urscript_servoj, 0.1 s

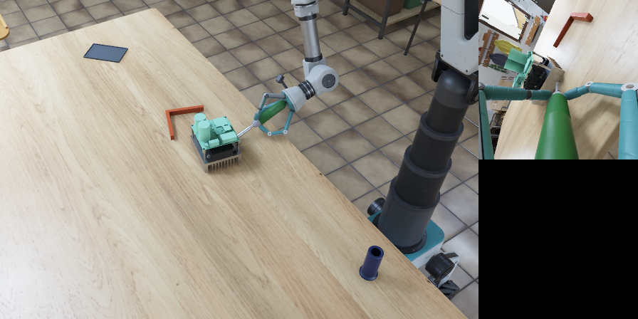R joints 35 66 -122 93 -62 -73 -23, 398 -409 35, 92 -10 -37, -37 5 -93, 22, tips 0 -17 165, 14 9 165, -16 10 166. Torso joints 489. Base. Camera 1096 591 1141, -38 -58 -72, -84 54 1
servoj([0.6093, 1.1546, -2.1327, 1.6185, -1.0849, -1.2701, -0.4038])
rq_move(222)
set_thumb([0.000, -0.017, 0.165])
set_index([0.014, 0.009, 0.165])
set_middle([-0.016, 0.010, 0.166])
set_torso([0.489])
set_base([0.000, 0.000, 0.0000])

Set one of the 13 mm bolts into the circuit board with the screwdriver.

servoj([0.6170, 1.1617, -2.1321, 1.6257, -1.0819, -1.2542, -0.4084])
rq_move(244)
set_thumb([0.000, -0.006, 0.159])
set_index([-0.012, 0.000, 0.144])
set_middle([0.009, 0.002, 0.154])
set_base([0.000, 0.000, 0.0001])
